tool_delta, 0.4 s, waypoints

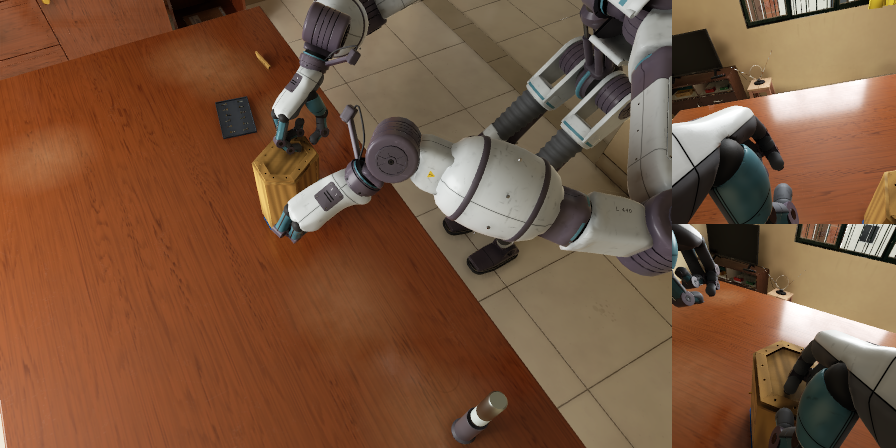R -63 814 745, 19 93 -30, -86 1 -52, 10, tips 24 37 133, 26 80 135, 9 54 90. L -57 764 512, -22 94 28, 76 -1 65, 9, tips 24 -37 133, 26 -80 135, 9 -54 92. Base. Camera 1008, 0 83 55, 100 -1 0

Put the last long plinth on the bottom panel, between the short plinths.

R501500498500500500501t500500500i500500500m500500503 L500500500500500500499t500500500i500500500m500500500
